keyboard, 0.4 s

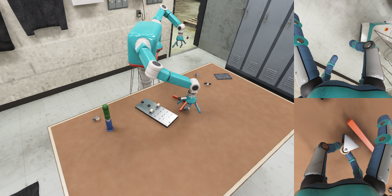R 310 856 893, -1 100 0, 55 1 84, 18, tips 0 -14 123, 86 0 116, 0 17 123, -89 0 115. L 385 803 1920, 1 100 -1, 49 -1 -87, 42, tips 0 28 124, 96 0 108, 0 -28 123, -92 0 112. Base. Camera 895, 0 65 76, 100 0 0

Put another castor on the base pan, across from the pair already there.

R> f9 s2 x15
